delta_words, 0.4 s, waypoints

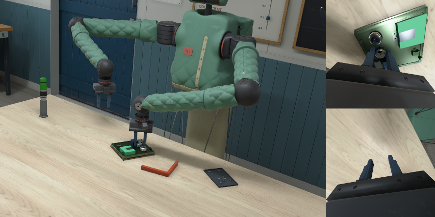R -247 767 2025, -1 100 0, 90 1 43, 43. L -34 863 1789, 0 100 0, -100 0 1, 32. Base. Camera 898, 3 35 94, 100 -9 0

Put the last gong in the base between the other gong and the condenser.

R right 0 L down 1 near 2 tipaway 0 close 3 B500500500
